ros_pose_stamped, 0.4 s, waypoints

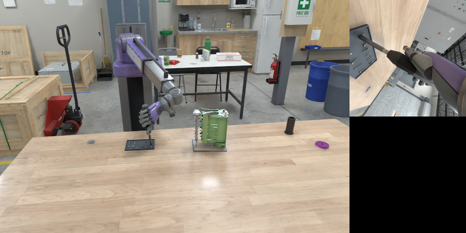R 747 74 146, -14 -94 -32, 99 -12 -8, 0, tips 65 96 79, 22 48 91, 5 39 86, -11 35 81, -28 43 77. Base. Camera 1829 171 659, -91 7 -42, 8 100 -1
pose: {position: {x: 0.7470, y: 0.0737, z: 0.1465}, orientation: {x: 0.591, y: 0.558, z: -0.456, w: 0.361}}
gripper: {position: 0.0000}
thumb: {thumb_x: 0.0652, thumb_y: 0.0961, thumb_z: 0.0791}
index: {index_x: 0.0215, index_y: 0.0480, index_z: 0.0909}
middle: {middle_x: 0.0050, middle_y: 0.0386, middle_z: 0.0861}
ring: {ring_x: -0.0108, ring_y: 0.0354, ring_z: 0.0811}
little: {little_x: -0.0283, little_y: 0.0430, little_z: 0.0771}
base: {forward: 0.0000, left: 0.0000, turn_left: 0.000}

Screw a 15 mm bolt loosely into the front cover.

pose: {position: {x: 0.7501, y: 0.0737, z: 0.1464}, orientation: {x: 0.581, y: 0.569, z: -0.450, w: 0.369}}
thumb: {thumb_x: 0.0654, thumb_y: 0.0949, thumb_z: 0.0799}
index: {index_x: 0.0216, index_y: 0.0466, index_z: 0.0877}
middle: {middle_x: 0.0051, middle_y: 0.0374, middle_z: 0.0809}
ring: {ring_x: -0.0110, ring_y: 0.0359, ring_z: 0.0784}
little: {little_x: -0.0283, little_y: 0.0430, little_z: 0.0767}
base: {forward: -0.0003, left: -0.0006, turn_left: 0.000}
